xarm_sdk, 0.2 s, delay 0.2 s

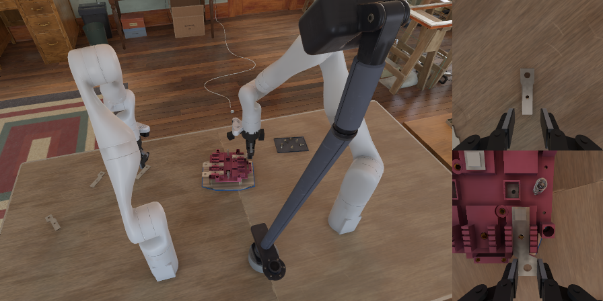R 425 -85 84, 1 -1 -100, 97 -24 1, 23. L 497 384 77, -3 2 -100, -64 -77 0, 34. Camera -408 223 989, 68 -17 -71, -25 -97 -1
right.set_servo_cartesian([425.4, -84.8, 83.6, 179.5, 0.5, 76.0])
right.set_gripper_position(231)
left.set_servo_cartesian([497.0, 384.3, 76.7, 179.9, 2.0, -39.9])
left.set_gripper_position(338)

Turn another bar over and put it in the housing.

right.set_servo_cartesian([425.7, -84.6, 83.5, 179.7, 0.6, 76.0])
right.set_gripper_position(334)
left.set_servo_cartesian([497.0, 384.4, 76.8, 179.9, 2.0, -39.9])
